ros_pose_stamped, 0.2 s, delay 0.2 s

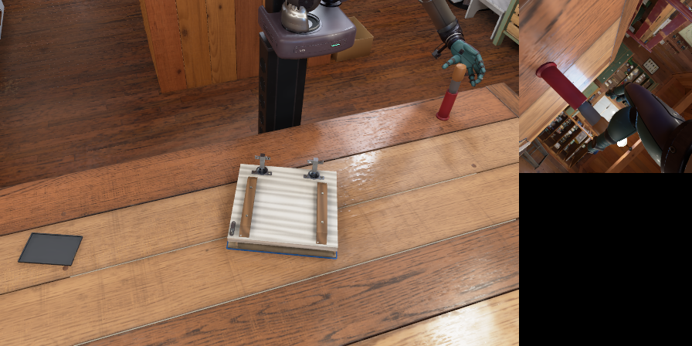R 319 501 164, 71 -70 -6, 67 70 -27, 96, tips 16 -13 123, 21 104 125, 4 107 125, -12 107 121, -28 104 102. Base. Camera 1365 -565 1087, -64 21 -74, 30 95 1
pose: {position: {x: 0.3187, y: 0.5012, z: 0.1645}, orientation: {x: 0.183, y: 0.704, z: -0.344, w: 0.593}}
gripper: {position: 0.0960}
thumb: {thumb_x: 0.0156, thumb_y: -0.0126, thumb_z: 0.1228}
index: {index_x: 0.0209, index_y: 0.1042, index_z: 0.1247}
middle: {middle_x: 0.0042, middle_y: 0.1067, middle_z: 0.1254}
ring: {ring_x: -0.0123, ring_y: 0.1067, ring_z: 0.1213}
little: {little_x: -0.0279, little_y: 0.1043, little_z: 0.1023}
base: {forward: 0.0000, left: 0.0000, turn_left: 0.000}

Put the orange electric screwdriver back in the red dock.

pose: {position: {x: 0.3131, y: 0.5069, z: 0.1651}, orientation: {x: 0.182, y: 0.705, z: -0.343, w: 0.593}}
thumb: {thumb_x: 0.0155, thumb_y: -0.0127, thumb_z: 0.1228}
index: {index_x: 0.0209, index_y: 0.1061, index_z: 0.1245}
middle: {middle_x: 0.0043, middle_y: 0.1069, middle_z: 0.1253}
ring: {ring_x: -0.0122, ring_y: 0.1064, ring_z: 0.1216}
little: {little_x: -0.0284, little_y: 0.1045, little_z: 0.1023}
base: {forward: 0.0000, left: 0.0001, turn_left: 0.000}
